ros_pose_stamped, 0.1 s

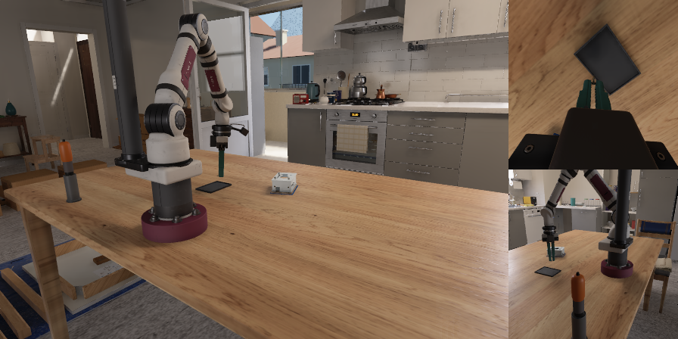R 319 141 62, -5 5 -100, 68 73 0, 6. Camera -507 -701 372, 74 62 -25, 63 -77 -3
pose: {position: {x: 0.3191, y: 0.1408, z: 0.0617}, orientation: {x: -0.367, y: -0.929, z: -0.014, w: 0.034}}
gripper: {position: 0.0062}

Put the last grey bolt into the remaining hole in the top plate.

pose: {position: {x: 0.3306, y: 0.1276, z: 0.0676}, orientation: {x: -0.501, y: -0.864, z: -0.015, w: 0.053}}
gripper: {position: 0.0000}
